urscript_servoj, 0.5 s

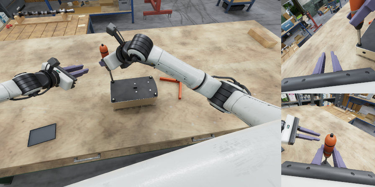R joints 48 20 -51 100 -149 65 25, 613 7 976, 66 44 -61, 55 -84 -1, 32. L joints 77 43 -104 85 -145 12 -151, 670 127 907, 70 -50 -51, -70 -64 -32, 22. Torso joints 397. Base. Head -16 55. Camera 140 -20 1356, 56 -16 -82, -28 -96 0
servoj([0.8292, 0.3532, -0.8862, 1.7383, -2.6048, 1.1273, 0.4308]) # right
rq_move(192) # right
servoj([1.3427, 0.7481, -1.8175, 1.4920, -2.5291, 0.2035, -2.6391]) # left
rq_move(211) # left
set_torso([0.397])
set_base([0.000, 0.000, 0.0000])
set_head([-0.2803, 0.9534])

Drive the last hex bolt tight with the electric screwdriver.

rq_move(255) # right
set_base([0.000, 0.000, 0.0004])
set_head([-0.2790, 0.9534])
